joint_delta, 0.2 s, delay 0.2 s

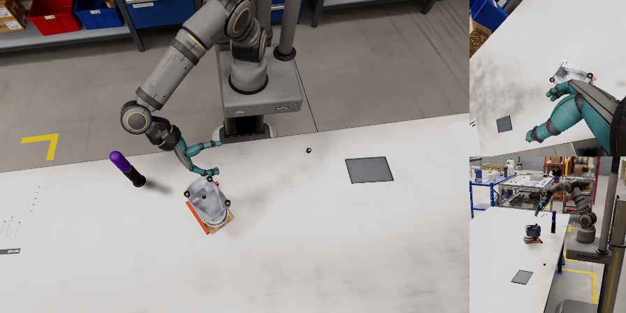R joints 19 30 -28 88 52 90 10, 450 -126 278, -8 96 -28, 51 -20 -84, 72, tips 13 -3 105, 18 81 105, 3 81 105. Torso joints 537. Base. Camera 757 -80 870, -46 0 -89, 9 100 -4

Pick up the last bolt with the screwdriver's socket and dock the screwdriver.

R647565517452655490341501t500500500i500500500m500501500 B500500500
